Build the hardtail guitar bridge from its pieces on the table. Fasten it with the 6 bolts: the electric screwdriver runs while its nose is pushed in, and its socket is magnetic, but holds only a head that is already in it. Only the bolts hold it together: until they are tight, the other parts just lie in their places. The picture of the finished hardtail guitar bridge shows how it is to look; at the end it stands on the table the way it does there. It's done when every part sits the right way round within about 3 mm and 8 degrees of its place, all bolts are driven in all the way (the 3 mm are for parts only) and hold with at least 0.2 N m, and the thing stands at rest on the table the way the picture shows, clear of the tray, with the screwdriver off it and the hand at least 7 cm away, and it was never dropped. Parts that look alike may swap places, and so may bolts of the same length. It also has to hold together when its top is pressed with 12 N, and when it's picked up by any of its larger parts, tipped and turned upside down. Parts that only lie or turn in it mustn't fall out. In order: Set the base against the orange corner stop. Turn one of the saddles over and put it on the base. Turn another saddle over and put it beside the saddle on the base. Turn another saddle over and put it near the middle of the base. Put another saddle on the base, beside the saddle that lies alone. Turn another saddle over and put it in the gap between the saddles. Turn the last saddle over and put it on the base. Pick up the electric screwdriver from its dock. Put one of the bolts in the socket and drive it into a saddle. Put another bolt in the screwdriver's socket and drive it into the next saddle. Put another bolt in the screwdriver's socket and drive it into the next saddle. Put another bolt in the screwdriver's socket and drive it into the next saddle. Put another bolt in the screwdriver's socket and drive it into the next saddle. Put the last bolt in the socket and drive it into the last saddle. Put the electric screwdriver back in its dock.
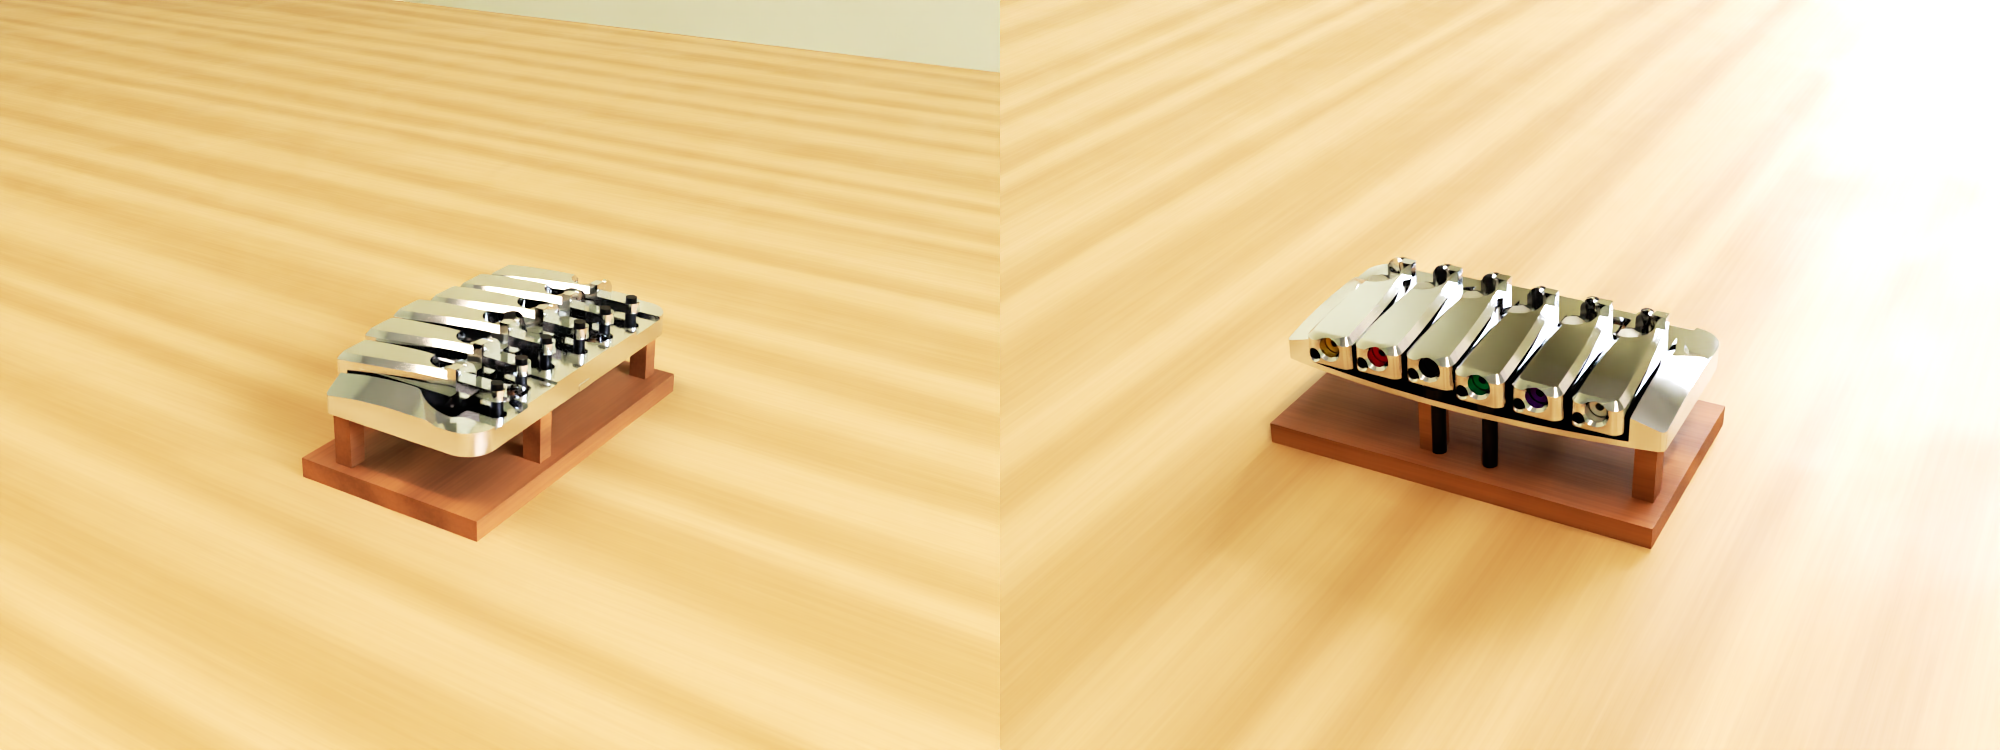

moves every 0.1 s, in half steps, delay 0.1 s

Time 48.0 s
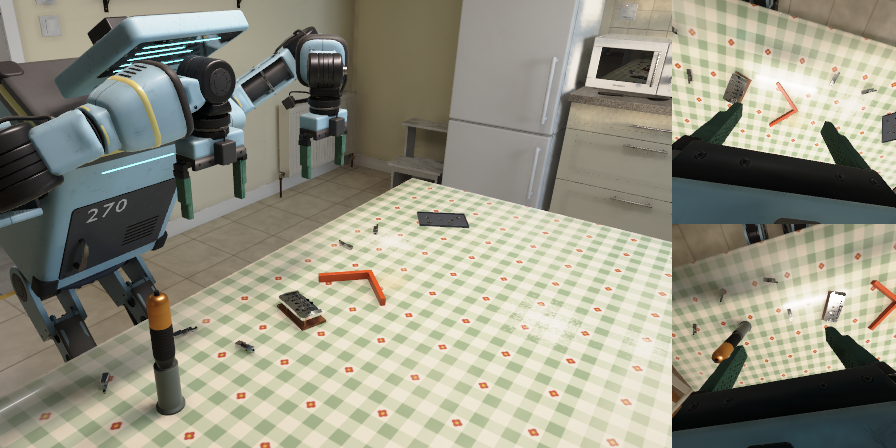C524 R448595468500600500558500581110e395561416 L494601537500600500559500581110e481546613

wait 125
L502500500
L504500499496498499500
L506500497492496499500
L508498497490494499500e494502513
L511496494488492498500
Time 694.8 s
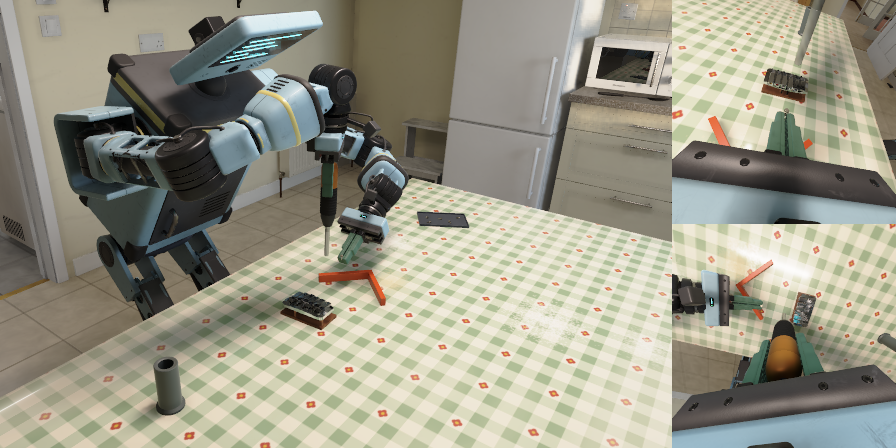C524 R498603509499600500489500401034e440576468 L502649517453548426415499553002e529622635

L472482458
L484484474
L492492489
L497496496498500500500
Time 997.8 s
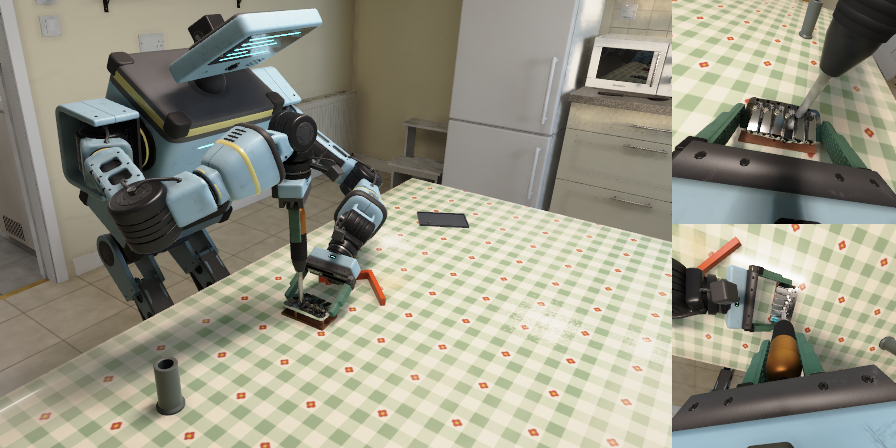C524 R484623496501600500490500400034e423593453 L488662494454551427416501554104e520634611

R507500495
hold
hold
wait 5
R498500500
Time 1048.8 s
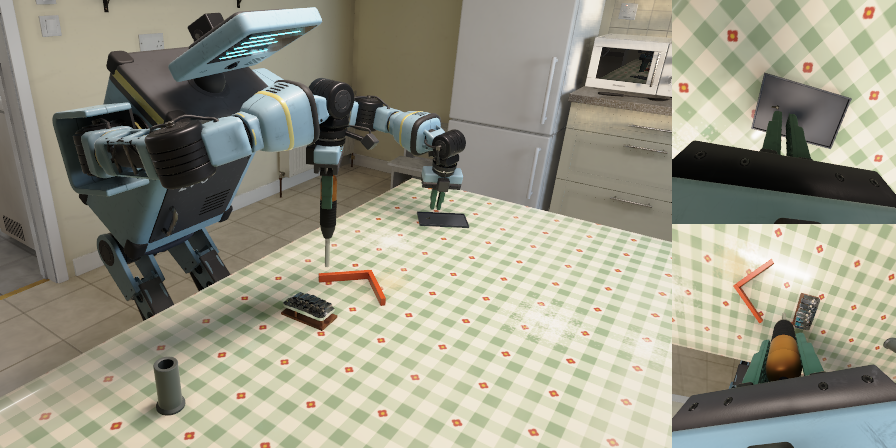C524 R498609509500600500490500400034e436570466 L579658626495597522600506494008e525597665

L520494481492534513500
L520496481491534511500
L520496481491534511500
L520496483491534509500
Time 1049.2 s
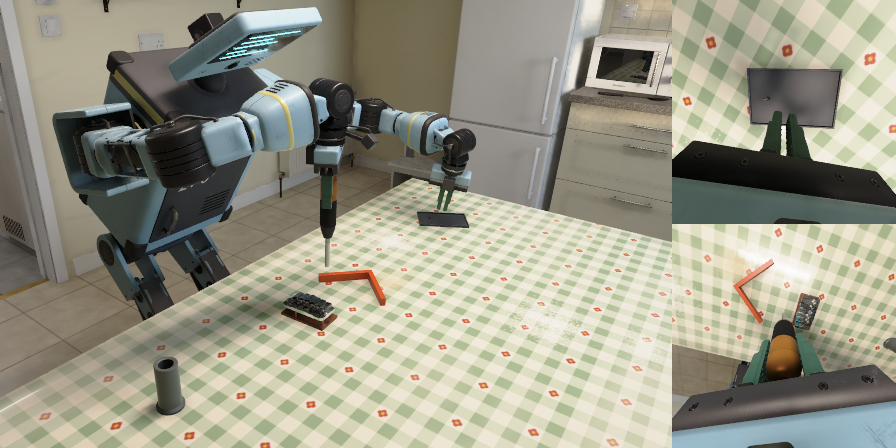C524 R498609510500600500490500400034e436570466 L584657621490598517593515465008e528598659

L520496483489534510500
L518498485489534510500
L514498488489534510500
L505500493489536510500
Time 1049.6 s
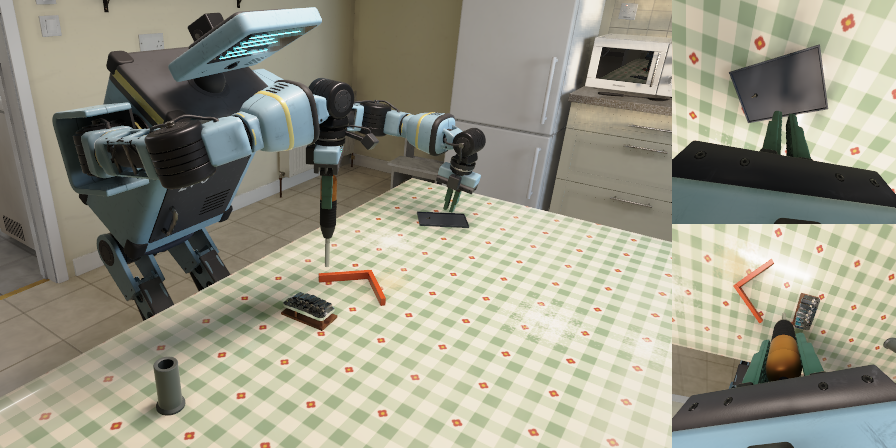C524 R498609510500600500490500400034e436570466 L587656619487598513581518444008e530598653

L490502503489536510500
L480504513489534508500
L476506516489534508500
L476506516489534508500
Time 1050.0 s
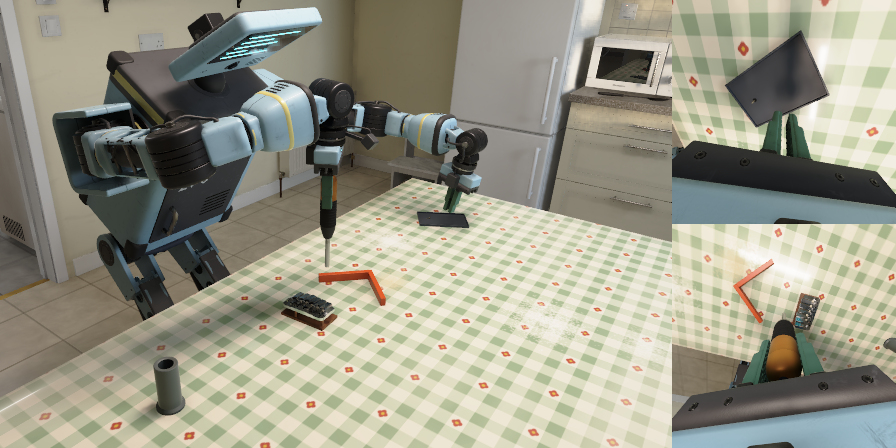C524 R497609510500600500490500400034e436570465 L584657620483598508560517422008e529599657

L478504513487534508500
L478504515487534508500
L476504516487534508500
L476504517487534506500
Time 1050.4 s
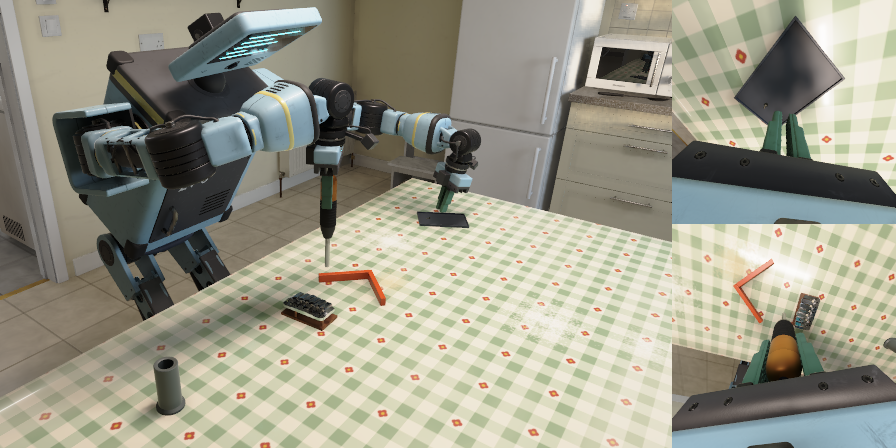C524 R498609510500600500490500400034e436570466 L579658623479598504536512408008e526599663

L476504516487534506500
L476506514487532506500
L476508516487528506500
L476508516490520503500
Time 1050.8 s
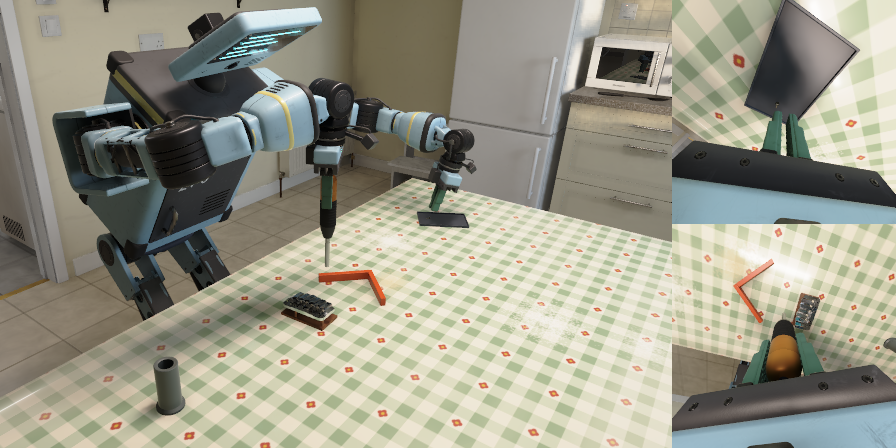C524 R498609509500600500490500400034e436570466 L575659626476597500515504401008e523599668

L480504515494512501500
L485502510
hold
hold
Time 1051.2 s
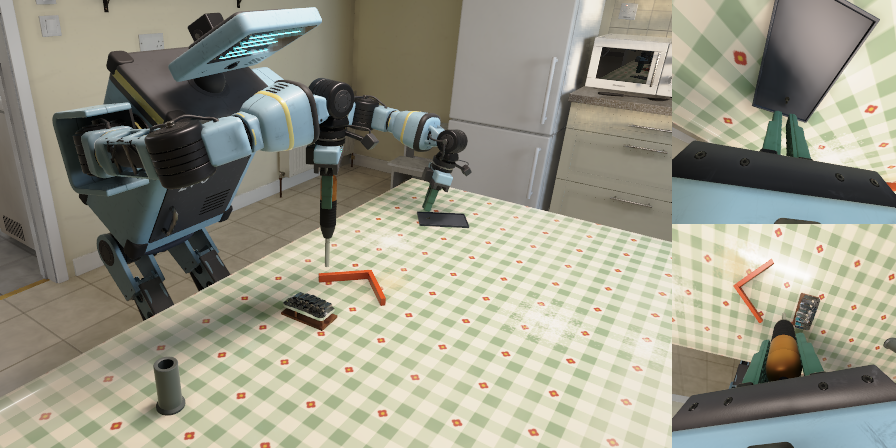C524 R498609509500600500490500400034e436570466 L571660628475597498508500400008e521598672

L500500500
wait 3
L500500500500502500500
hold
hold
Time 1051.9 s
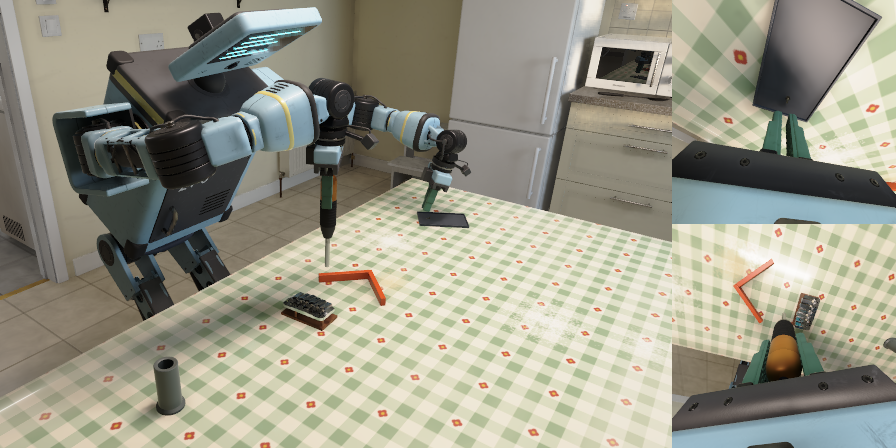C524 R498609510500600500490500400034e436570466 L571660628475597499507500400008e521598672

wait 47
L500502500
L500506500
L500508500
L500510500
L498512500
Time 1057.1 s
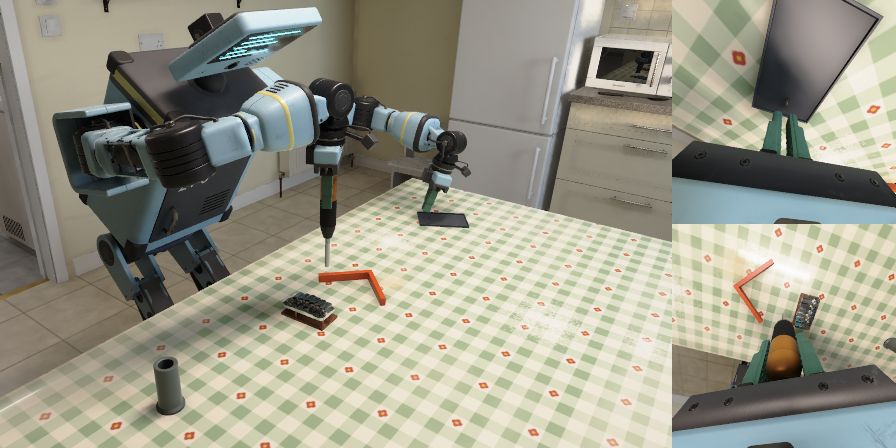C524 R498609510500600500490500400034e436570466 L571662628475597499507500400008e521598671

L498512500
L498510502e502496498
L500510500
L500508500
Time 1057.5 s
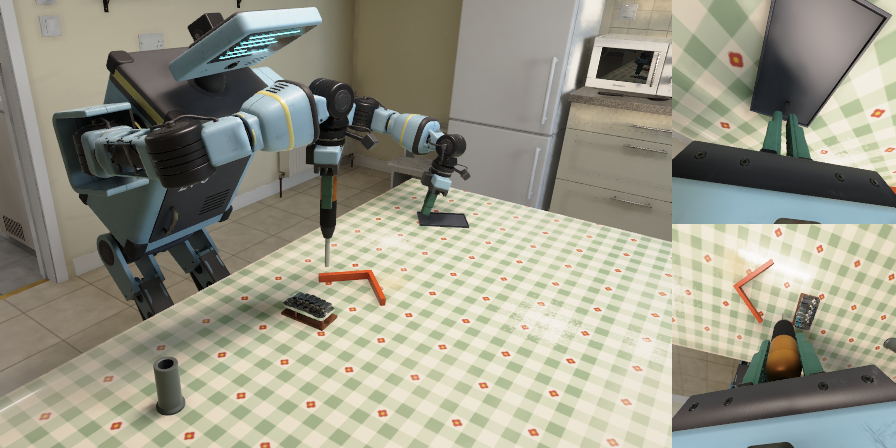C524 R498609510500600500490500400034e436570466 L571664628474597499507500400008e521598671

L498508500
L498504500
L498506498
L500506500
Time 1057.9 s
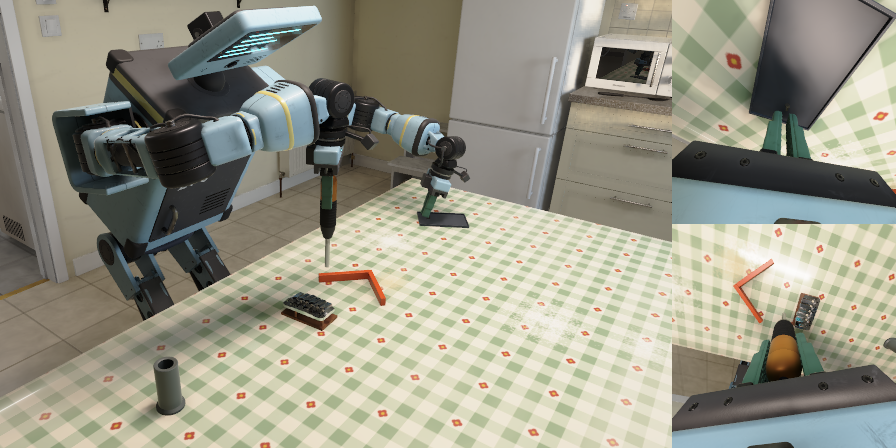C524 R498609510500600500490500400034e436570465 L570665628474597499507500400008e521599671

L502504500
L500504500
L498506500
hold
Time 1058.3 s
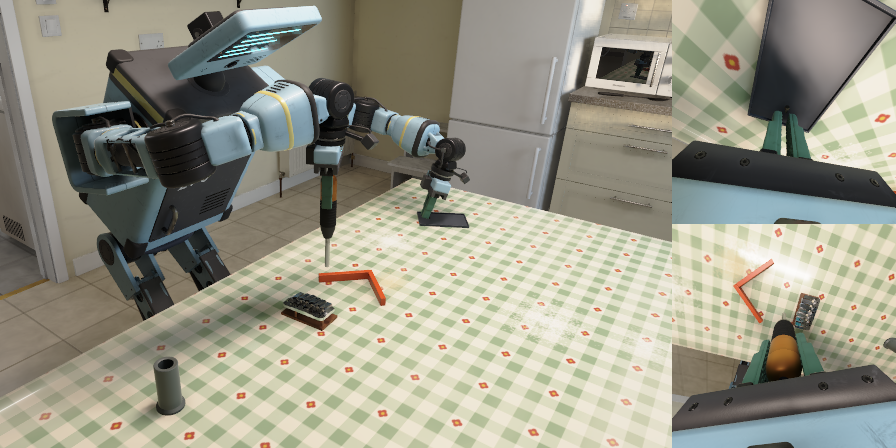C524 R498609509500600500490500400034e436570465 L570667628475597499507500400008e521599671

L500504500
L500504500
L500506500
L500506500
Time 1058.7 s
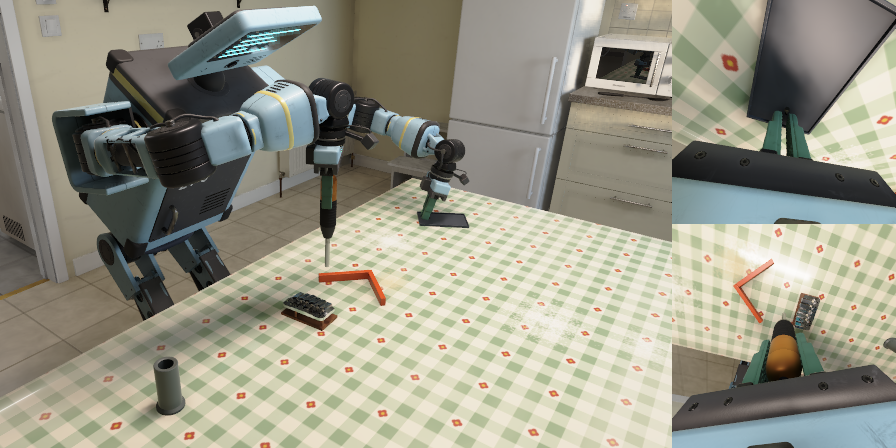C524 R497609509500600500490500400034e436570465 L570668628475597498507500400008e521599671

L500500500
hold
hold
hold
hold
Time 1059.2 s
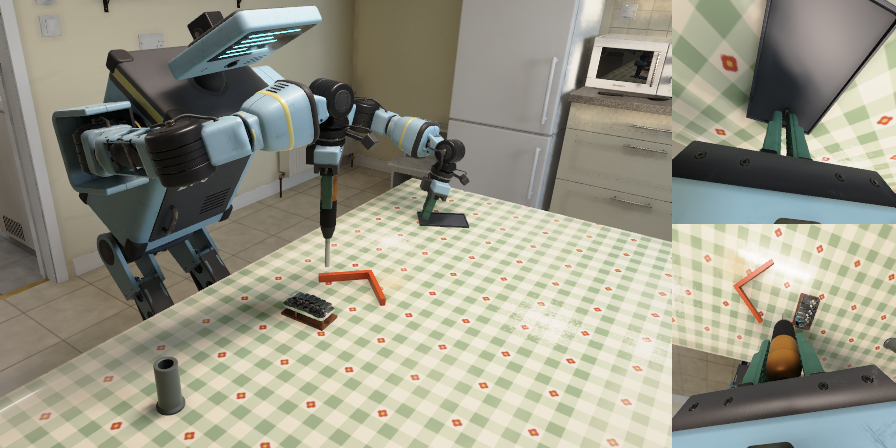C524 R498609510500600500490500400034e436570465 L571667628475597499507500400008e521599671

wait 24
L502500500
L504500499500500500492
hold
hold
hold
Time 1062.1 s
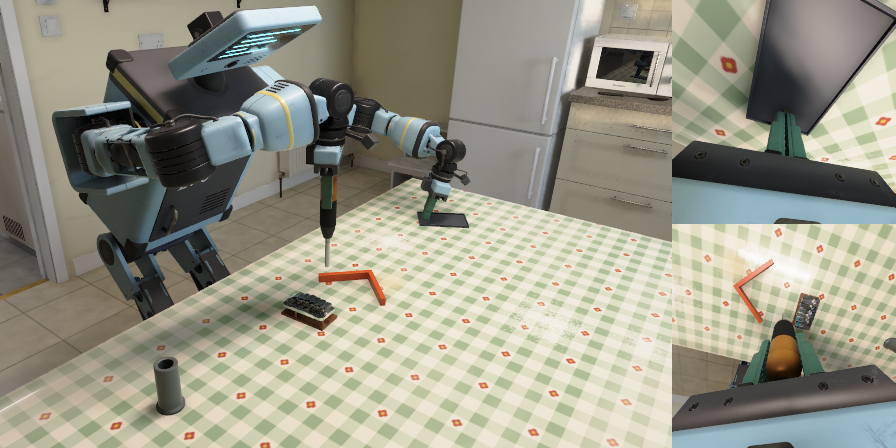C524 R498609510500600500490500400034e436570465 L571667628475597499507500400002e522600670

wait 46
L500498500
L500488500
L497474496
L492458487498500500500
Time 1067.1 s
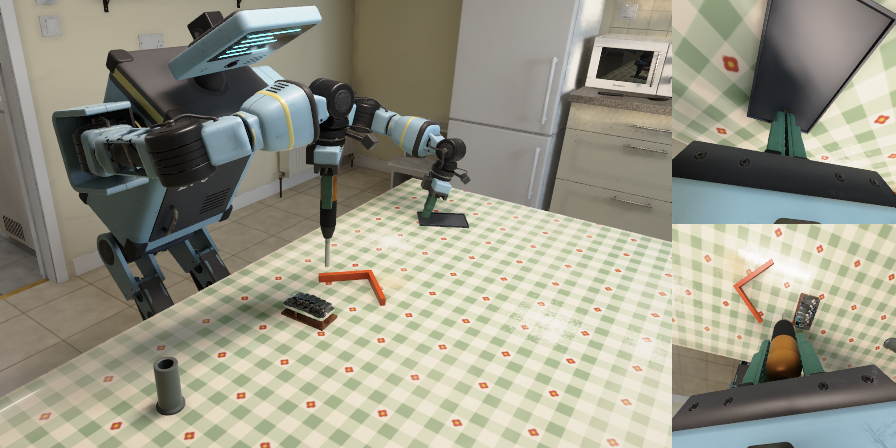C524 R498609510500600500490500400034e436570465 L571664627475597498507500400002e521599671

L480452471496506503500
L464464446490516503500
L454480430484522504500
L456492431480526505500
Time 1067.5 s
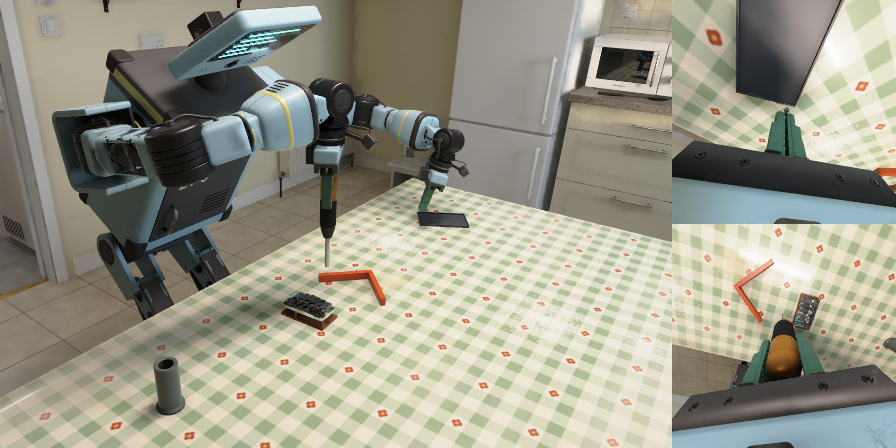C524 R497609509500600500490500400034e436570465 L564657617473596495497494400002e522597671

L464496443476530503500
L468498448476530503500
L469498450476528501500
L469500450478528501500
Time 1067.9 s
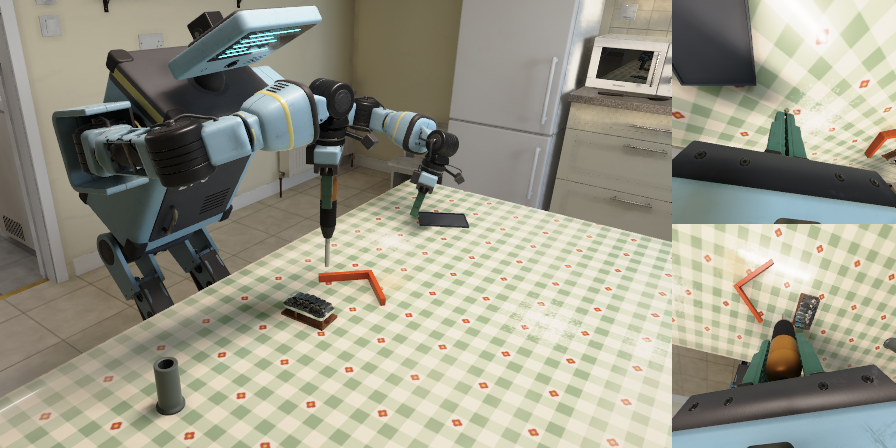C524 R498609510500600500490500400034e436570465 L557657605469594485475477406002e522599670

L469500452478528499500
L467500452476528499500
L469500450476528499500
L466500448475528497500e505504491
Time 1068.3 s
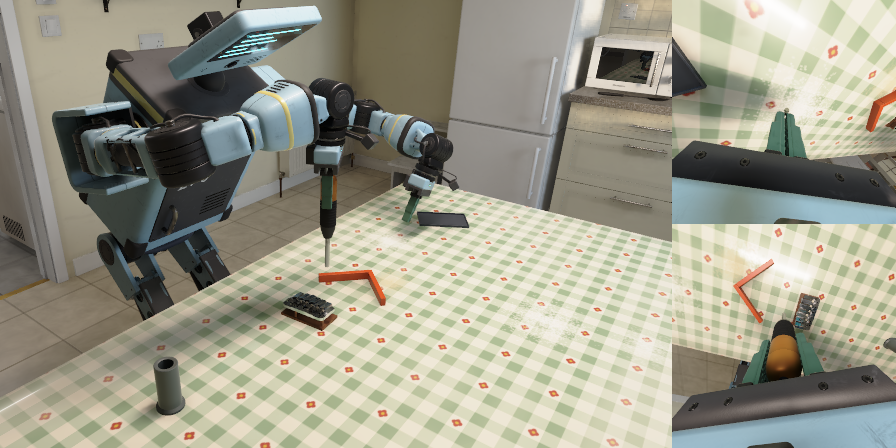C524 R497609510500600500490500400034e436570465 L550657594465591476456462419002e522601668

L464500448475528495500
L465498450475526495500
L467500450475526495500
L468500448475526495500
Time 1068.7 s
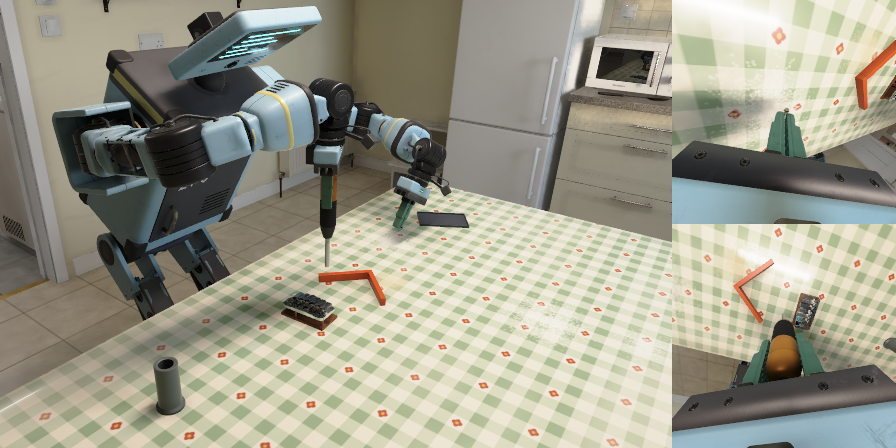C524 R497609510500600500490500400034e436570465 L543657583463587467440450438002e523603667

L468498446473526496500
L468500448473526494500
L467500450475524491500
L467500452475524491500
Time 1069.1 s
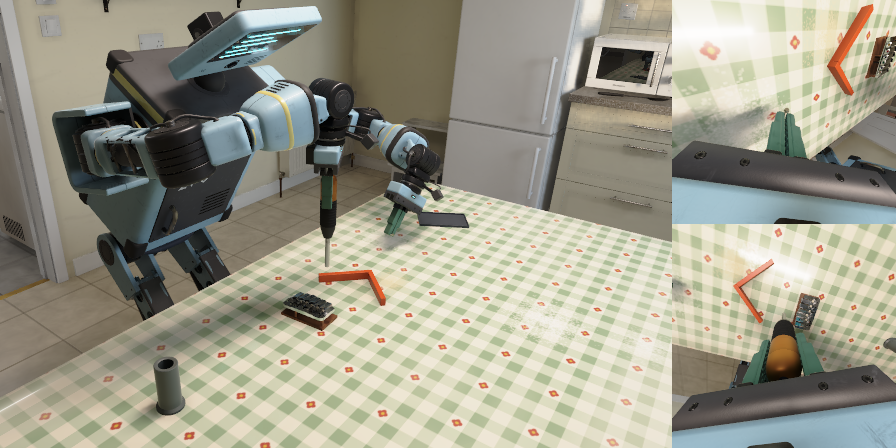C524 R498609510500600500490500400034e436570466 L535657570459581458426444464002e524606663

L469502450473524492500
L469502450472524490500
L469500450472522490500
L470498448472522490500
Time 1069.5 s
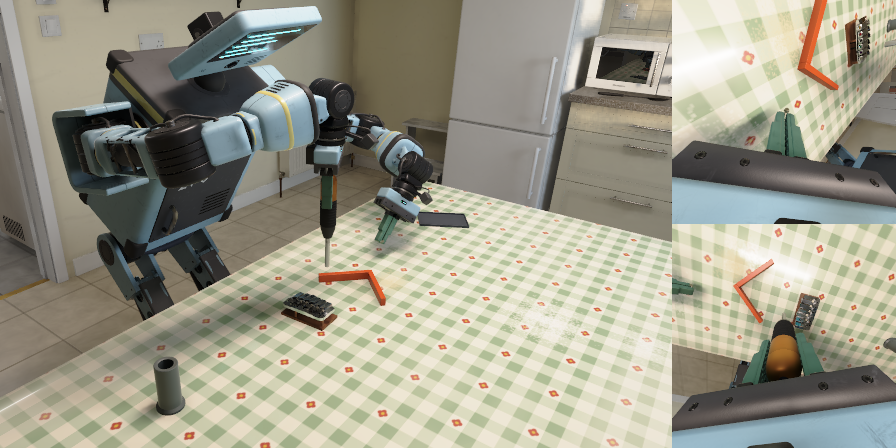C524 R498609510500600500490500400034e436570465 L529657559457575449417445490002e525611660

L470500448472522488500e505516477
L471500450474520487500
L469498450474520487500
L467500450472520486500
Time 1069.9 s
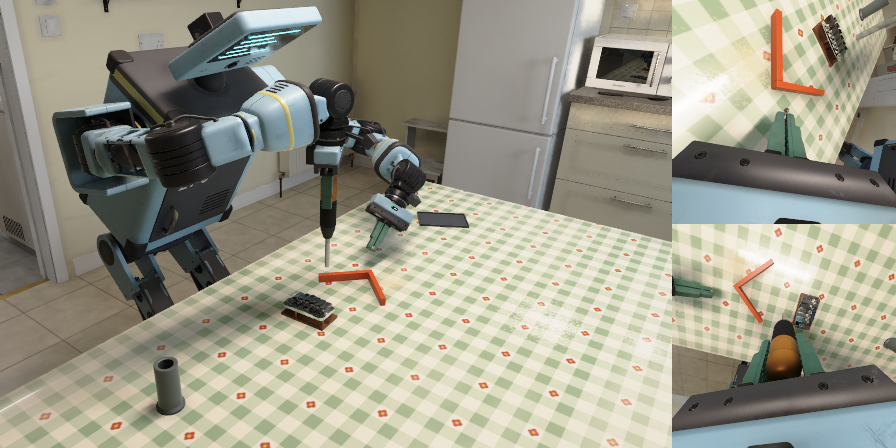C524 R498609510500600500490500400034e436570465 L523657549455569443413452511002e525615654

L467500450472520486500
L467500452472518486500
L469500452471518484500
L469500452471516484500
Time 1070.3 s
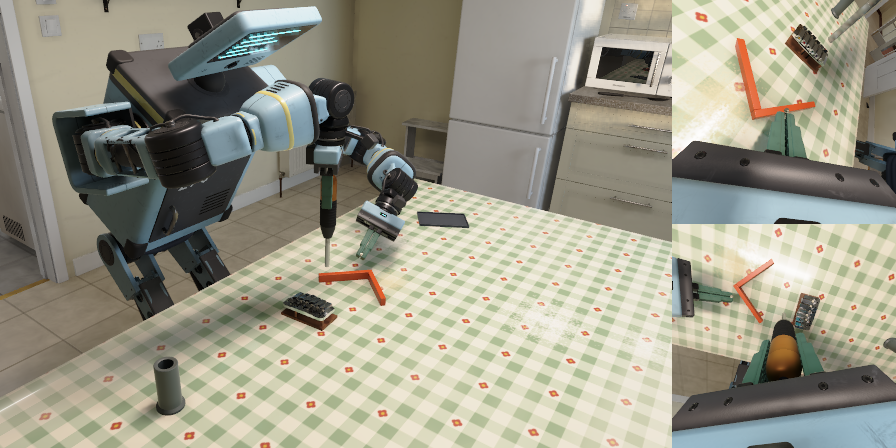C524 R498609510500600500490500400034e436570466 L516657538454561436411467532002e525621649

L469498452471516484500
L467498450471516482500
L464500444471516482500
L459496435473514484500
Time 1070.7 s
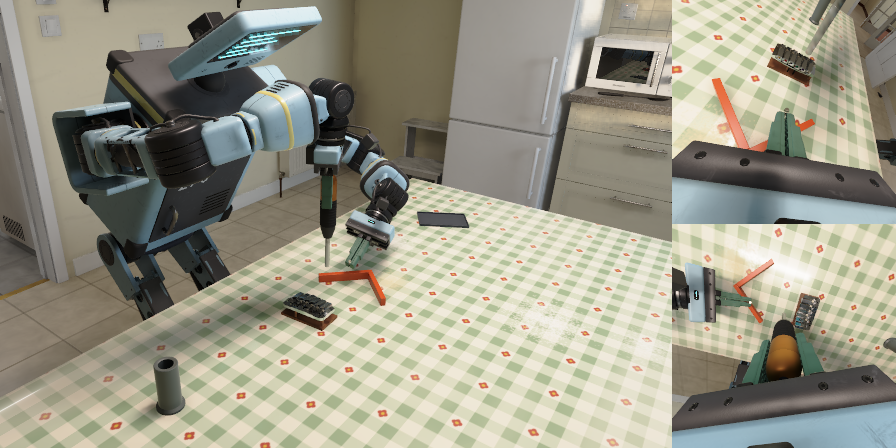C524 R498609510500600500490500400034e436570466 L509656527453553429413488548002e523627642

L456492429478510485500
L458488433486506490500
L464486444493502495500
L477486463e503496465
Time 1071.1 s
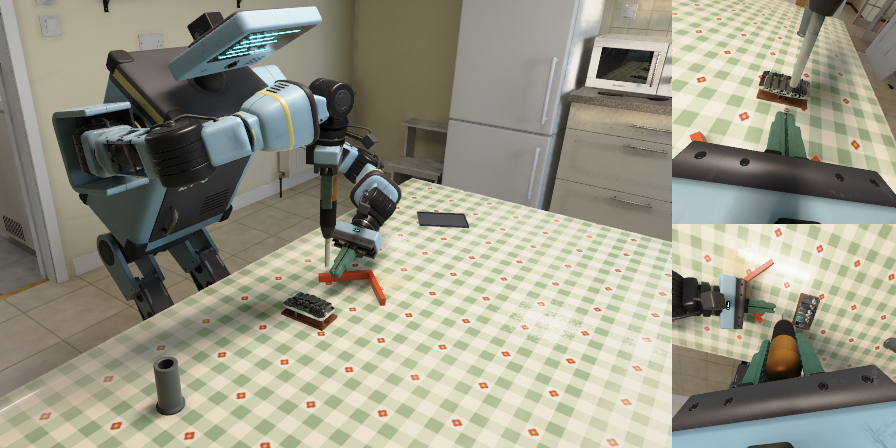C524 R498609509500600500490500400034e436570466 L499654512453548426416501554002e523632630

L485490480
hold
hold
L500498502
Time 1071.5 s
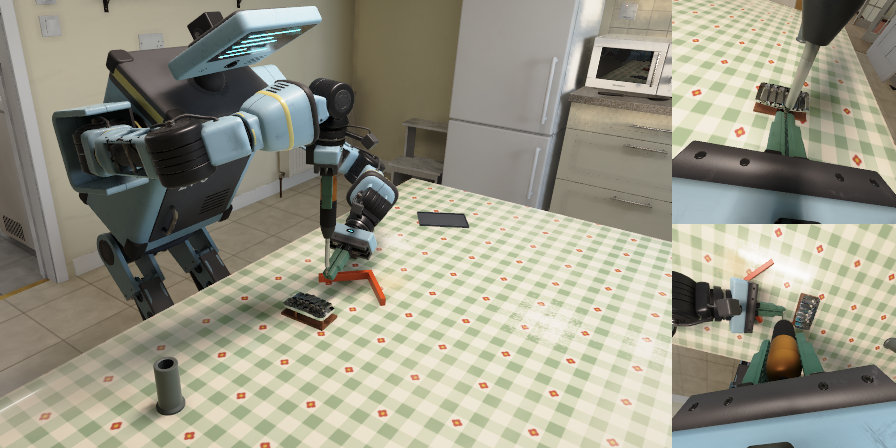C524 R498609510500600500490500400034e436570465 L498653510453548426416501554002e523631628

hold
L500498500
hold
hold
hold
L500500500
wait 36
L500498500
L500496502
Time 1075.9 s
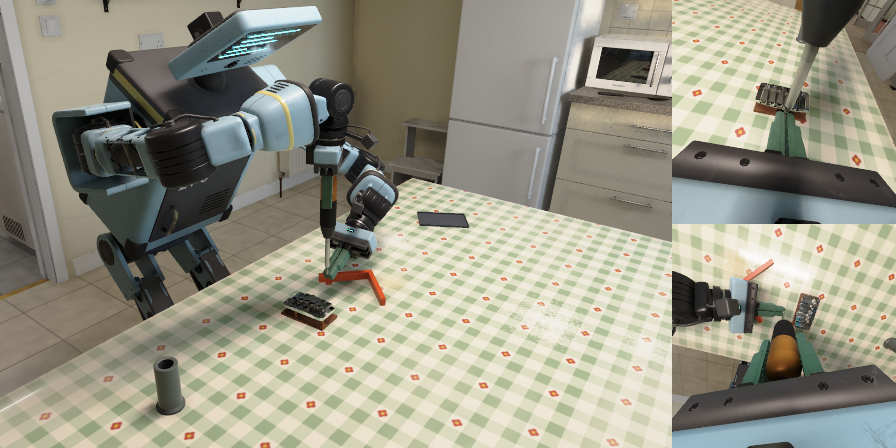C524 R498609510500600500490500400034e436570465 L498653510453548426416501554002e523631628

L498494502
L498494500
L500496500
L500496500
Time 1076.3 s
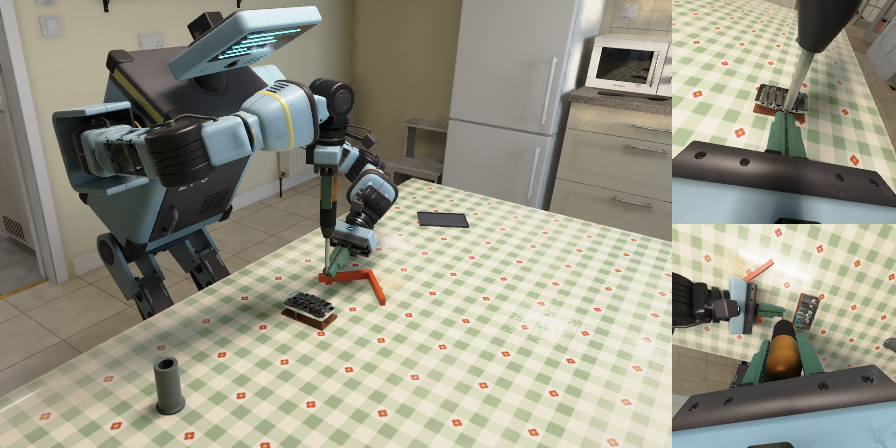C524 R498609509500600500490500400034e436570465 L498652510453548426416501554002e523630628

hold
L500496500
L500496502
hold
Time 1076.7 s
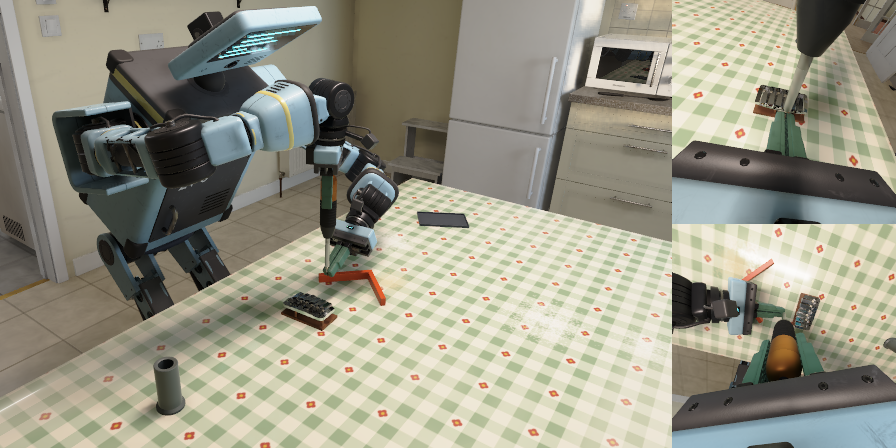C524 R498609509500600500490500400034e436570465 L498651510453548426416501554002e524630628

L500498500
L500496500
L500494500
hold
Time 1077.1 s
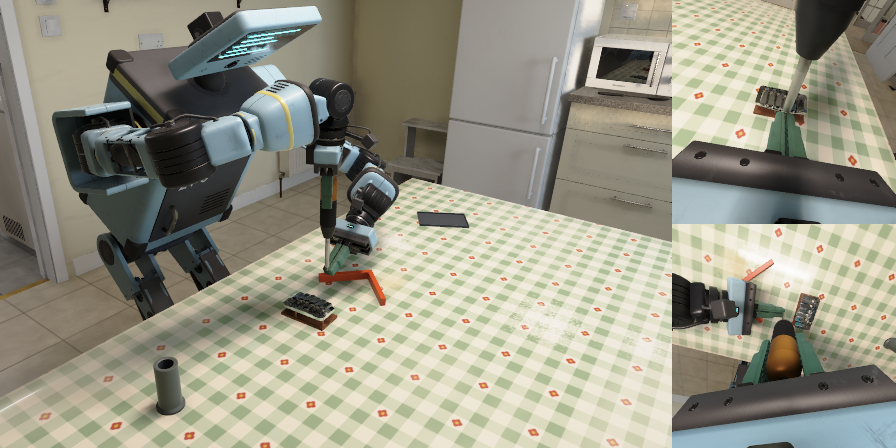C524 R498609510500600500490500400034e436570465 L498650510453548426416501554002e524629628

hold
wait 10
R500498502
R500500502
hold
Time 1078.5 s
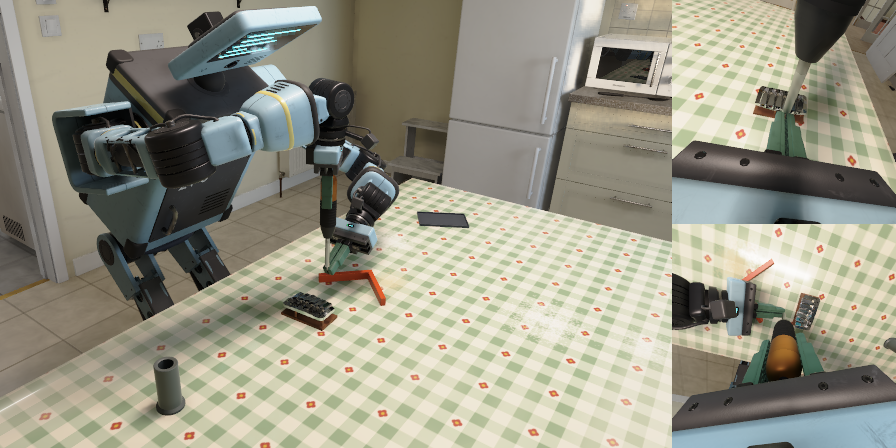C524 R498609510500600500490500400034e436570466 L498650511453549426416501554002e524629628

R502500500 L500498500
R502500502
R500500502
R499498504
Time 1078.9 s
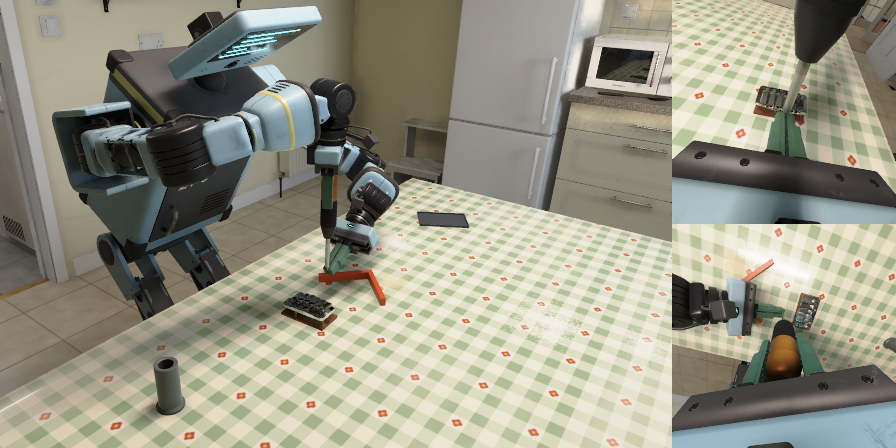C524 R498609510500600500490500400034e437570466 L498650511453549426416501554002e524629628

R496498503
hold
R498500498
R498500498
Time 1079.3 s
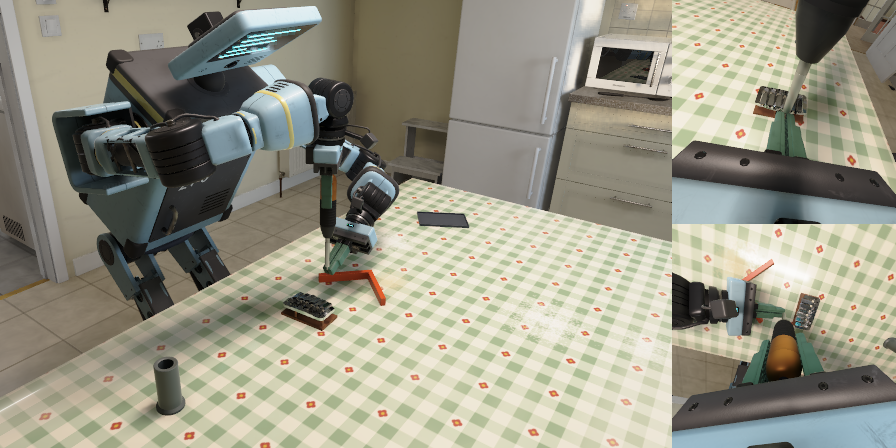C524 R497609510501600500490500400034e436570466 L498650511453549426416501554002e524629628

hold
R500498498
R502498500500510502500
R502500502500526502500
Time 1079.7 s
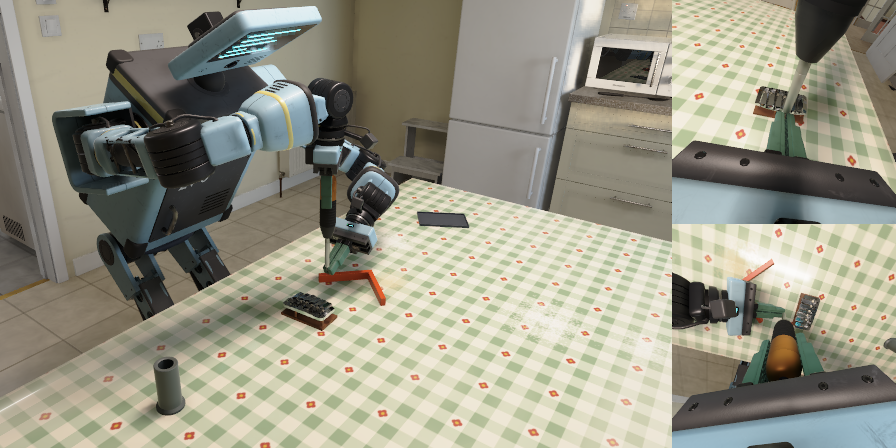C524 R497609510500600500487500401034e436570465 L498650510453549426416501554002e524629628

R501500504500536500500
R498498502500538500500
R498498502500538500500
R498498500500538500500
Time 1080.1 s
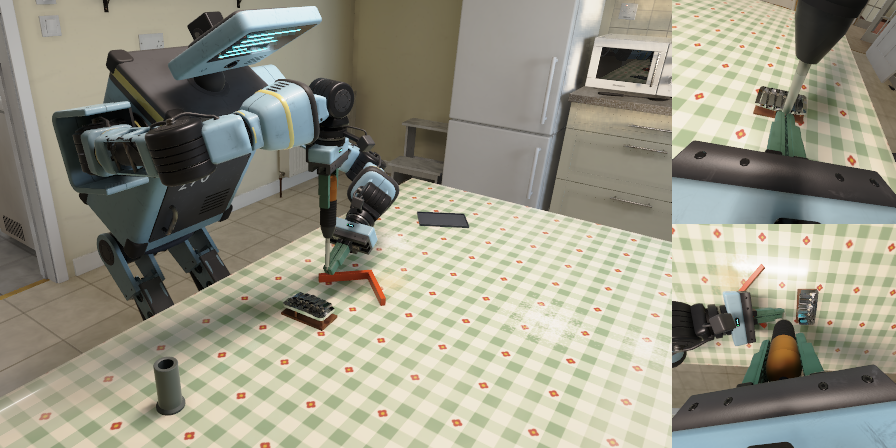C524 R497609510500600500461500408034e436569466 L498650510453549426416501554002e524629628

R498498500500538500500
R500498500502538500500
R500498500502538502500
R500498500500538502500
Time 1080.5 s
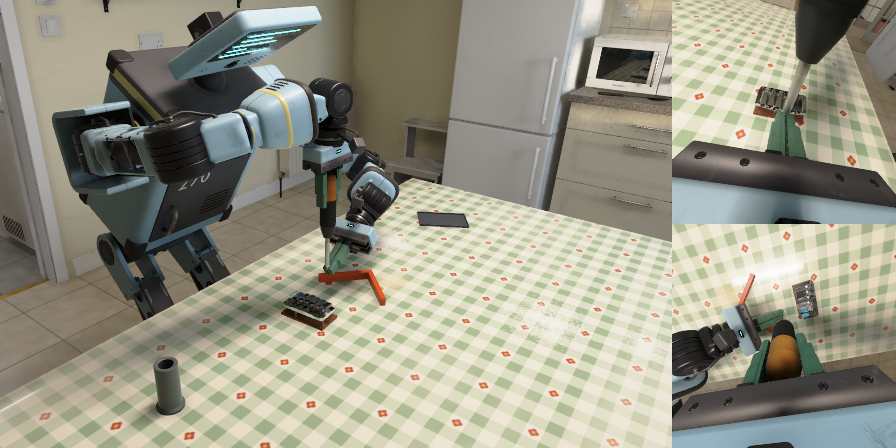C524 R497609510500600500436500423034e436568466 L498650510453548426416501554001e524629628

R500498500500538500500
R500498500500538500500
R500498500500538500500
R500500502500538500500
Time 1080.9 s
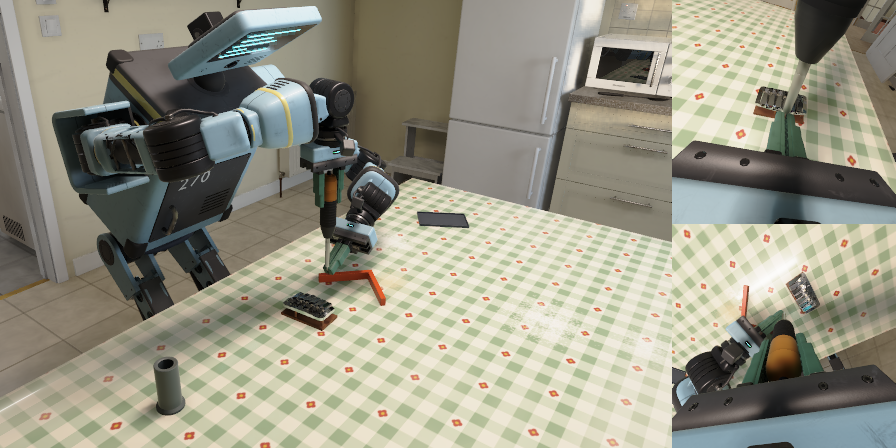C524 R497609510500600500417500445034e436568466 L498650510453548426416501554001e524629628

R500500502500538500500
R500498502500538500500
R500498500500528500500
hold
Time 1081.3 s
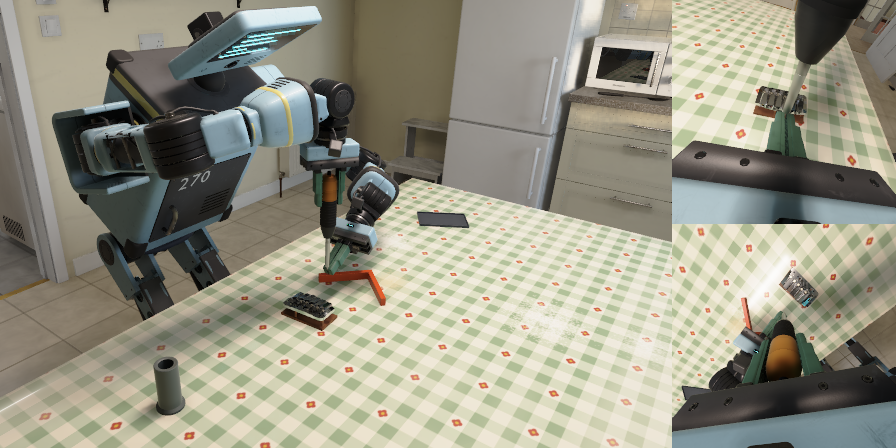C524 R497609510500600499405500468034e436567466 L498650510453548426416501554002e524629628

hold
hold
hold
Re512546498
R500498500500502500500
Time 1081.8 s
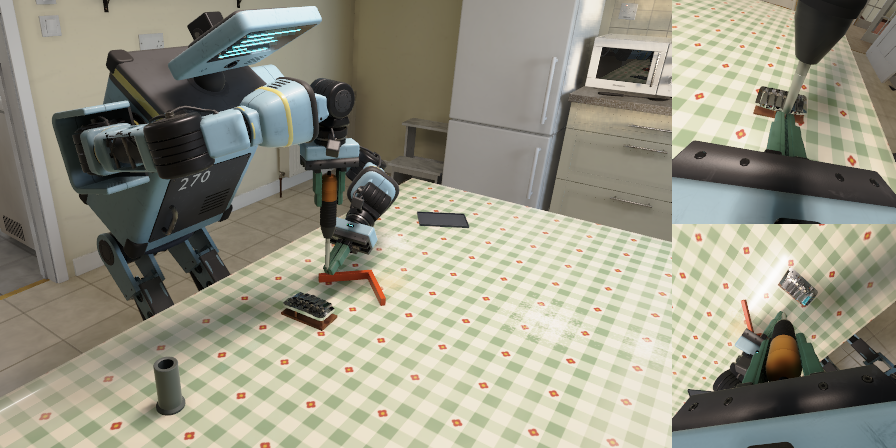C524 R497610510500600499405500469034e437570466 L498650511453549426416501554002e524630628

R500500500
R500494500
R498496500e496488499
Le498502500
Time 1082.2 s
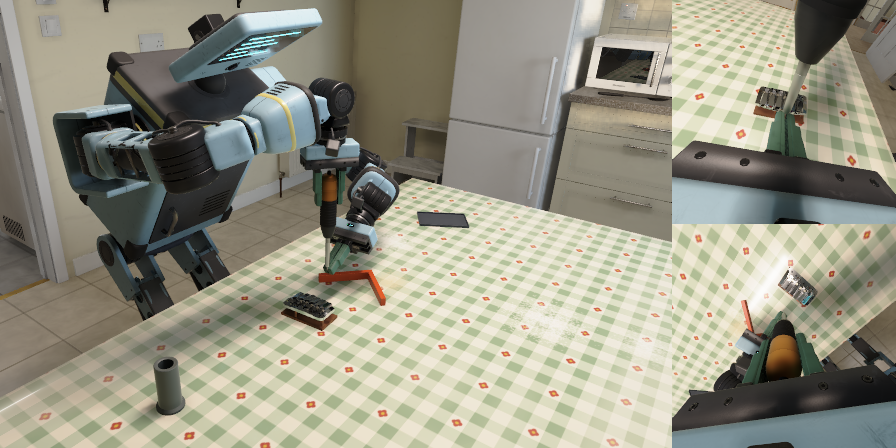C524 R497609510501600499405501470034e437572466 L498649510453548426416501554002e524630628

R500496500e498492500
hold
R500492500500500500500
hold
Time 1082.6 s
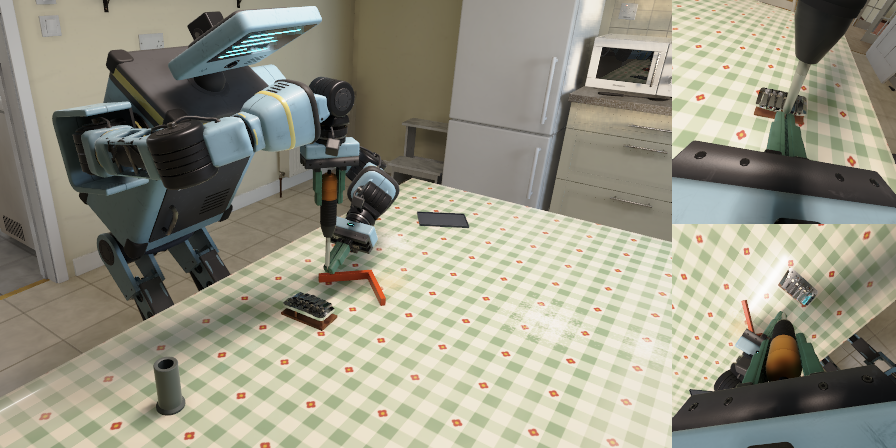C524 R497609510500600500405500470034e437571466 L498650511453548426416501554002e524630628

R500496500
hold
hold
hold
Re496488501
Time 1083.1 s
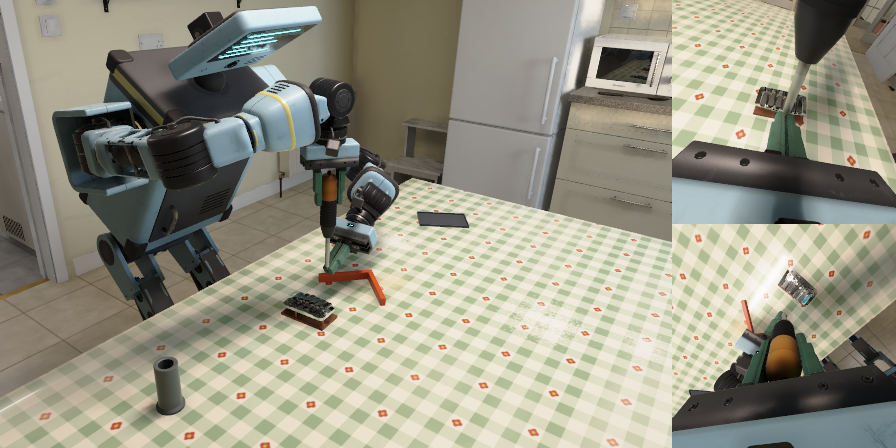C524 R497609510500600500405500470034e437571466 L498650510453548426416501554002e524630628

R500494500
hold
hold
hold
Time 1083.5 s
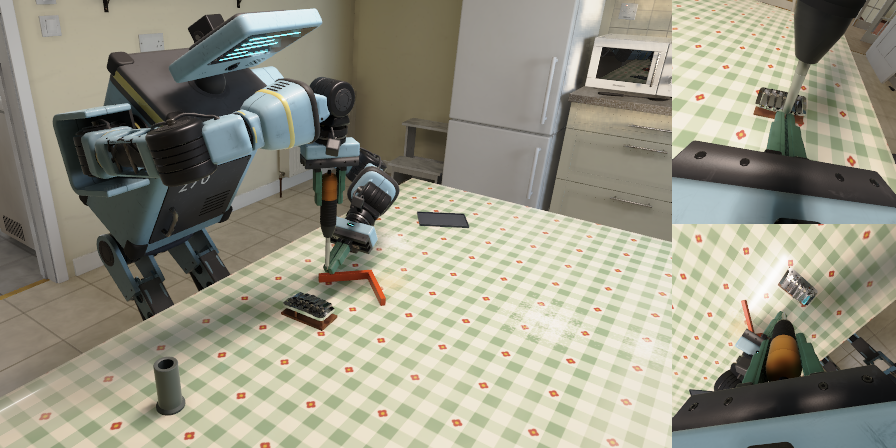C524 R497609510500600500405500470034e436570466 L498649510453548426416501554002e524630628

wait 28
L498502500500500500540
L498504500500500500540
L500502500500500500540
L500500500500500500540
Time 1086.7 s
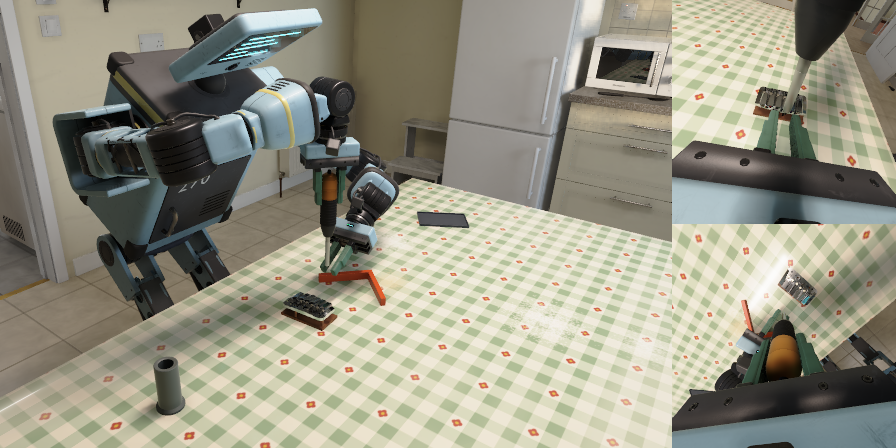C524 R497609510500600500405500470034e436570466 L498650510453548426416501554032e524631628

L500500500500500500540
L500500500500500500540
L500500500500500500540
L498500500500500500528
